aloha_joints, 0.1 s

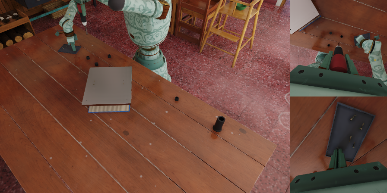R joints 85 32 -88 81 -133 97 40, 567 -187 19, 0 0 -100, -33 -94 0, 2. L joints 124 5 -83 73 -118 131 39, 497 -17 354, 0 0 -100, 25 -97 0, 37. Torso joints 244. Base. Camera 897 1237 972, -38 -55 -74, -82 57 -1
[2.168, 0.083, -1.455, 1.272, -2.064, 2.282, 0.680, 0.34, 1.482, 0.565, -1.539, 1.417, -2.314, 1.689, 0.692, 0.02, 0.244, 0.000, 0.000, 0.000]

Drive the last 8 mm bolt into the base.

[2.171, 0.082, -1.456, 1.270, -2.064, 2.284, 0.678, 0.00, 1.499, 0.587, -1.520, 1.436, -2.260, 1.689, 0.599, 0.05, 0.245, 0.000, 0.000, 0.000]
